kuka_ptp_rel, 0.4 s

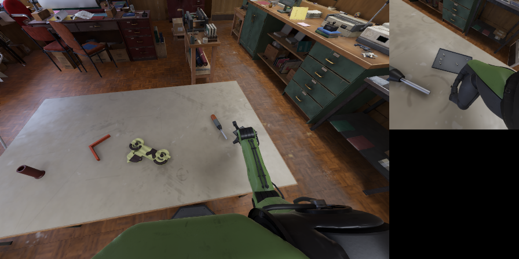R joints 9 16 90 -81 79, 513 -301 795, 16 34 -93, 29 -91 -28, 0, tips 19 41 106, 19 53 107, 6 44 64, -10 42 57. Torso joints 759. Base. Head -5 54. Camera 123 -6 1505, 59 -5 -81, -9 -100 0

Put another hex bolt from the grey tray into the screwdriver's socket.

PTP_REL {A1 5.88, A2 -4.25, A3 -10.18, A4 0.42, A5 -0.38}
GRIP(0.2)
